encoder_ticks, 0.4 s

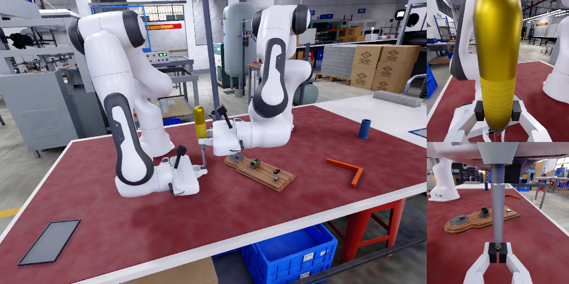R joints -18 35 10 136 80 86 10, 461 -202 93, 0 100 0, 100 0 0, 3. L joints 43 33 -4 111 112 78 34, 463 -192 220, -26 -96 1, -96 26 1, 33. Camera 1099 -320 519, -87 22 -44, 28 96 -6
1842,2450,2167,3598,2954,3022,2161,3,2535,2423,2005,3315,3319,2935,2437,33

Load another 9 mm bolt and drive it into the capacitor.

1842,2448,2168,3599,2956,3022,2162,6,2534,2416,2007,3318,3319,2935,2439,0
